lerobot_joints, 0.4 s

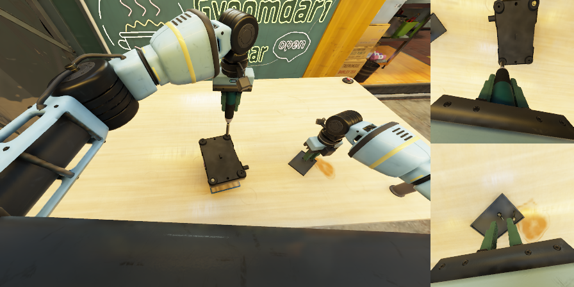R joints 75 54 -60 85 68 -85 -164, 521 -397 41, 1 -1 -100, 19 -98 1, 21. L joints 115 -1 -80 59 86 -99 60, 565 -32 265, 0 -1 -100, 0 100 -1, 31. Torso joints 435. Base. Camera 173 3 577, 60 2 -80, 4 -100 0
{"right_j1.pos": 74.7, "right_j2.pos": 53.9, "right_j3.pos": -60.3, "right_j4.pos": 85.3, "right_j5.pos": 68.3, "right_j6.pos": -85.1, "right_j7.pos": -164.3, "right_grip.pos": 19, "left_j1.pos": 115.1, "left_j2.pos": -1.0, "left_j3.pos": -79.7, "left_j4.pos": 59.4, "left_j5.pos": 85.8, "left_j6.pos": -99.4, "left_j7.pos": 60.2, "left_grip.pos": 29, "t1.pos": 435.0, "forward.pos": 0.0, "left.pos": 0.0, "turn_left.pos": 0.0}

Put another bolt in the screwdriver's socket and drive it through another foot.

{"right_j1.pos": 74.7, "right_j2.pos": 54.0, "right_j3.pos": -60.3, "right_j4.pos": 85.4, "right_j5.pos": 68.3, "right_j6.pos": -85.0, "right_j7.pos": -164.3, "right_grip.pos": 19, "left_j1.pos": 114.9, "left_j2.pos": -1.0, "left_j3.pos": -79.8, "left_j4.pos": 59.5, "left_j5.pos": 85.7, "left_j6.pos": -99.3, "left_j7.pos": 60.1, "left_grip.pos": 0, "t1.pos": 435.0, "forward.pos": 0.0, "left.pos": -0.2, "turn_left.pos": 0.0}
